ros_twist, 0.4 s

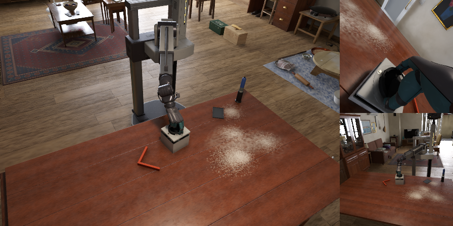R 734 -290 895, 1 -8 -100, 99 16 0, 77, tips 15 1 122, 24 94 122, 6 94 124, -8 29 63, -17 31 57. Base. Camera 1615 -844 1919, -65 38 -66, 47 88 3

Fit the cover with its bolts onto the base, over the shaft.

twist: {linear: {x: -0.004, y: 0.000, z: -0.031}, angular: {x: 0.00, y: 0.00, z: 0.00}}
gripper: {position: 0.063}
thumb: {thumb_x: 0.000, thumb_y: -0.020, thumb_z: 0.002}
index: {index_x: 0.003, index_y: 0.005, index_z: 0.000}
middle: {middle_x: 0.002, middle_y: 0.011, middle_z: 0.001}
ring: {ring_x: 0.000, ring_y: 0.000, ring_z: 0.000}
little: {little_x: 0.000, little_y: 0.000, little_z: 0.000}
cmd_vel: {linear: {x: 0.000, y: 0.000}, angular: {z: 0.000}}
